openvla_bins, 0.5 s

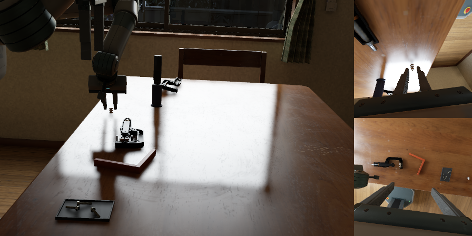R -217 -175 1076, -4 95 31, -5 31 -95, 128. L -250 -47 1562, -8 49 87, -100 -1 -8, 26. Base. Camera 490, 4 -95 -31

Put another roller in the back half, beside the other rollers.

128 128 128 128 128 128 255 128 135 131 128 128 128 51 128 128 128
